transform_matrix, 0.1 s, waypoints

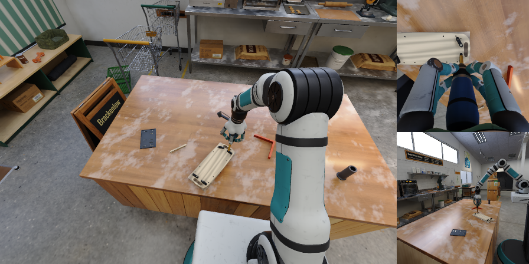R 590 99 153, 3 -1 -100, 7 -100 1, 27, tips 0 -26 145, 22 -7 146, 12 15 146, -11 16 145, -23 -7 145. Base. Camera 17 199 900, 61 9 -78, 15 -99 0
matrix: 0.997 0.075 0.026 0.590 0.075 -0.997 -0.008 0.099 0.025 0.010 -1.000 0.153; gripper: 0.027; thumb: 0.000 -0.026 0.145; index: 0.022 -0.007 0.146; middle: 0.012 0.015 0.146; ring: -0.011 0.016 0.145; little: -0.023 -0.007 0.145
base: 0.000 0.000 0.000

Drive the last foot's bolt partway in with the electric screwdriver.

matrix: 0.997 0.079 0.028 0.589 0.079 -0.997 -0.007 0.099 0.028 0.010 -1.000 0.150; gripper: 0.013; thumb: 0.003 0.003 0.127; index: -0.020 0.005 0.109; middle: -0.007 -0.015 0.121; ring: 0.012 -0.016 0.112; little: 0.010 0.002 0.122
base: 0.000 -0.001 0.000
